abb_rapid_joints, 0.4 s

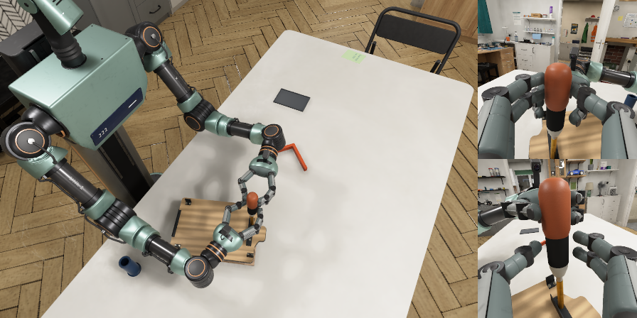R joints 33 2 64 90 -84 7, 619 -21 209, 12 99 -1, 99 -13 -1, 40, tips 0 -29 146, 12 28 147, -12 28 146. L joints 30 -2 76 85 -78 17, 619 -6 254, 21 -98 0, -98 -21 2, 27, tips 0 23 144, 12 -22 146, -12 -22 146. Torso joints 671. Base. Camera 833 -365 1088, -32 46 -83, 86 51 -5
T_ROB_R: MoveAbsJ [33.0,1.8,63.7,90.1,-83.6,7.0], vmax, fine, tool0;
T_ROB_R: g_MoveTo 39.7;
T_ROB_R: Set_thumb [0.0,-29.0,145.6];
T_ROB_R: Set_index [11.5,27.7,146.8];
T_ROB_R: Set_middle [-11.5,27.8,146.3];
T_ROB_L: MoveAbsJ [29.8,-1.9,76.1,85.3,-77.9,17.3], vmax, fine, tool0;
T_ROB_L: g_MoveTo 27.4;
T_ROB_L: Set_thumb [0.0,22.9,144.5];
T_ROB_L: Set_index [11.5,-21.6,146.1];
T_ROB_L: Set_middle [-11.5,-21.7,146.0];
Set_torso [671.1];
Set_base [0.0,0.0,0.0];

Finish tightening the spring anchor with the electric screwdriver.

T_ROB_R: MoveAbsJ [33.0,1.9,64.3,90.1,-83.7,7.6], vmax, fine, tool0;
T_ROB_R: g_MoveTo 44.0;
T_ROB_R: Set_thumb [0.0,-31.3,145.5];
T_ROB_R: Set_index [11.5,29.8,146.7];
T_ROB_R: Set_middle [-11.5,29.9,146.2];
T_ROB_L: MoveAbsJ [30.0,-1.9,76.7,85.1,-77.9,18.1], vmax, fine, tool0;
T_ROB_L: g_MoveTo 12.6;
T_ROB_L: Set_thumb [0.0,-8.5,129.3];
T_ROB_L: Set_index [11.5,4.3,135.4];
T_ROB_L: Set_middle [-11.5,5.2,134.0];
